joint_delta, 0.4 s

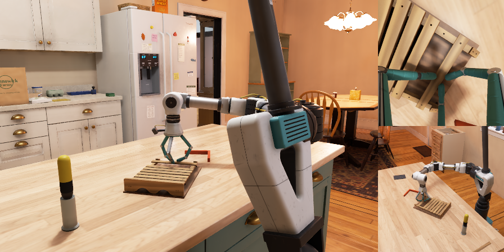R joints 102 44 -81 80 -94 96 -85, 666 -211 11, -1 0 -100, 52 -86 0, 21, tips 0 -18 168, 13 9 166, -14 9 167. Torso joints 160. Base. Camera -246 617 446, 69 -70 -20, -71 -70 -1

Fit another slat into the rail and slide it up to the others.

R498492501533501501540485t500505498i501496500m500496500 B500500500
